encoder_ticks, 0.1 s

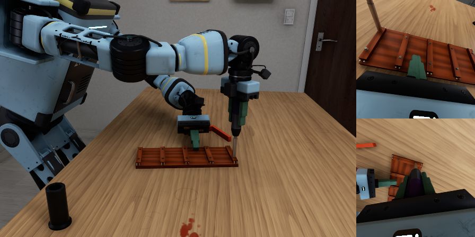R joints 102 21 -69 53 70 -95 -11, 654 -218 142, 0 0 -100, 64 -77 0, 30. L joints 73 5 -71 67 -96 32 -45, 532 -165 23, 17 -85 -50, -98 -19 -1, 0. Torso joints 420. Base. Camera 581 -1079 431, -11 94 -32, 99 12 1
3208,2284,1264,2654,2850,963,1926,30,2876,2106,1239,2808,955,2414,1535,0,420,0,0,2048

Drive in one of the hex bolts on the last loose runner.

3206,2280,1261,2643,2847,970,1919,0,2877,2099,1231,2786,953,2423,1533,0,419,0,0,2048
